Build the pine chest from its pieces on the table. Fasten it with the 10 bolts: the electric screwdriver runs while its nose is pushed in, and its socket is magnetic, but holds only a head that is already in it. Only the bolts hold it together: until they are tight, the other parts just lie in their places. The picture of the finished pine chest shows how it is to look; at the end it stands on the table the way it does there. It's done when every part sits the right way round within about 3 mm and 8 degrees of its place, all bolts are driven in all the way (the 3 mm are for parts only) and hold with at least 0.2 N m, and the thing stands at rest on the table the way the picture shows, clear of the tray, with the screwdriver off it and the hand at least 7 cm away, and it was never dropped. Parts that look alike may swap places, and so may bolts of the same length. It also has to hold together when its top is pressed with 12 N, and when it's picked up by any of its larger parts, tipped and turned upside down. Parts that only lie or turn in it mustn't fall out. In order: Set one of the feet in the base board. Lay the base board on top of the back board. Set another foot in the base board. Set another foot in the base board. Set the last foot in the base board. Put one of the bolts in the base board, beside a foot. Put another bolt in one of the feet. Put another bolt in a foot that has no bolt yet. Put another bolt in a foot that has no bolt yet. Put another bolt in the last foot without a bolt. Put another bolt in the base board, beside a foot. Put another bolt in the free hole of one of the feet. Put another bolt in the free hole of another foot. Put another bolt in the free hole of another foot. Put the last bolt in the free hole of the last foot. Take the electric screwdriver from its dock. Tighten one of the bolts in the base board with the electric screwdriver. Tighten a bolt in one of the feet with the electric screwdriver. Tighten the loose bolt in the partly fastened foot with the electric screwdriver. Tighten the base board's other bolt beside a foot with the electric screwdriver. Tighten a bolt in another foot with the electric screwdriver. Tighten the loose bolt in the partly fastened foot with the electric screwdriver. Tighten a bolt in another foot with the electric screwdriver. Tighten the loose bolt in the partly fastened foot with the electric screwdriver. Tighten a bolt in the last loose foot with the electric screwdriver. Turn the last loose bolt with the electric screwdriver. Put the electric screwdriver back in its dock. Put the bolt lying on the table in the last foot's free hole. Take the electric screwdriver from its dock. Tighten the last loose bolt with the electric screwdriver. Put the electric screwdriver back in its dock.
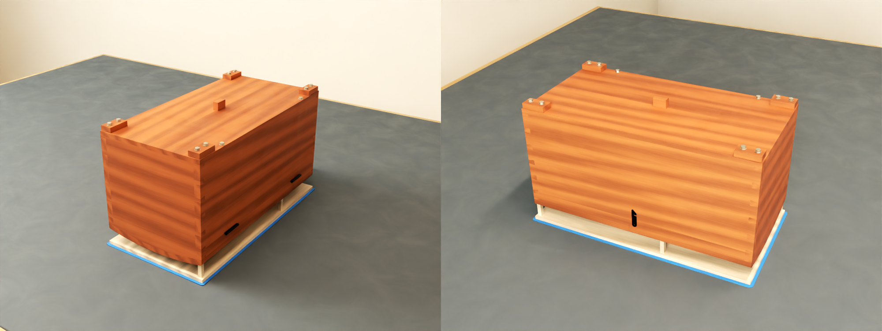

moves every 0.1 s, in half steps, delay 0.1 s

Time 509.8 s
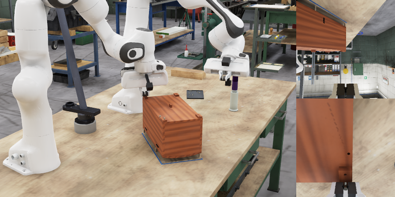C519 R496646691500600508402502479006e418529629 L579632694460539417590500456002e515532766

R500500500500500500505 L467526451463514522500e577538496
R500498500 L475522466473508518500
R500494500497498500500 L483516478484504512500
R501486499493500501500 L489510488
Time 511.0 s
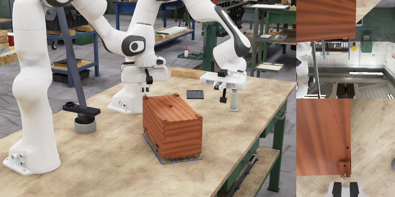C519 R496641691500600500402500479011e416529629 L573636685450515415586500449002e527539765

hold
hold
hold
hold
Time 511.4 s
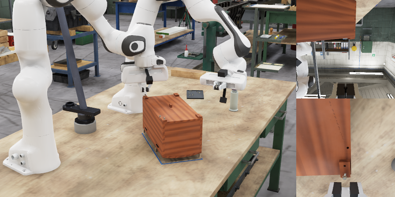C519 R496641691500600500402500479011e416529629 L573636685450515415586500449002e527539765

hold
hold
hold
hold
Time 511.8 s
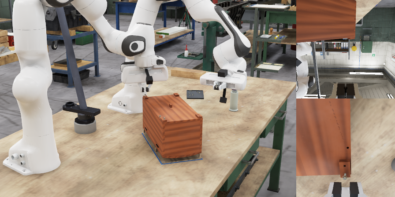C519 R496641691500600500402500479011e416529629 L573636685450515415586500449002e527539765

hold
hold
hold
hold
